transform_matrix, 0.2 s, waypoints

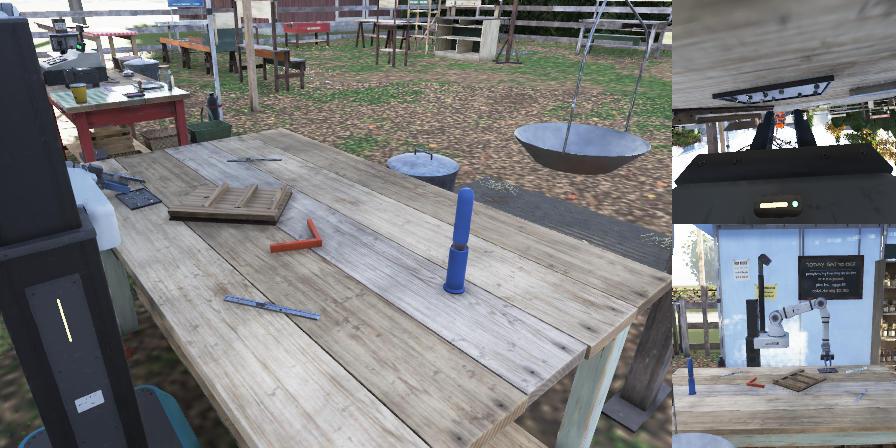R 477 -265 44, -3 -88 -47, 100 -5 3, 25. Base. Camera -1012 9 578, 73 -53 -44, -59 -81 0
matrix: 0.051 0.998 -0.032 0.477 0.466 -0.052 -0.883 -0.265 -0.883 0.030 -0.468 0.044; gripper: 0.025
base: 0.000 0.000 0.000

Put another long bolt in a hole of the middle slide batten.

matrix: 0.007 1.000 -0.011 0.480 0.467 -0.013 -0.884 -0.259 -0.884 0.001 -0.467 0.035
base: 0.001 0.000 0.000
